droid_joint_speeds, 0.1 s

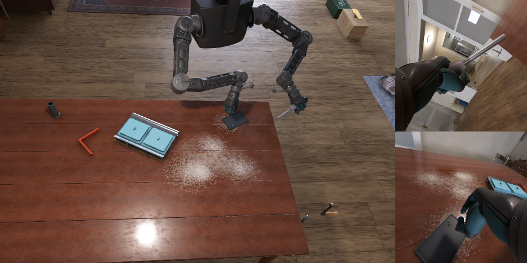R joints 58 26 -88 115 25 -115 147, 446 -69 95, 25 13 -96, 48 -88 0, 3, tips 17 34 107, 18 60 108, 7 43 74, -10 41 66. L joints 46 58 -68 114 -11 -62 58, 614 281 165, 55 40 -74, -84 27 -48, 0, tips 36 -62 103, 19 -34 72, 5 -33 71, -9 -30 65. Torso joints 415. Base. Camera 1376 -789 1419, -53 28 -80, 37 92 8

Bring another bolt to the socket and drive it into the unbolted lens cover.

[0.00, -0.02, 0.00, -0.01, 0.00, 0.00, 0.01, 0.97, 0.000, 0.000, 0.000, 0.000, 0.000, 0.000, 0.000, 0.000, 0.000, 0.000, 0.000, 0.000, 0.00, 0.02, 0.00, 0.01, 0.00, 0.01, 0.00, 1.00, 0.000, 0.000, 0.000, 0.000, 0.000, 0.000, 0.000, 0.000, 0.000, 0.000, 0.000, 0.000, 0.000, 0.000, 0.000, -0.01]
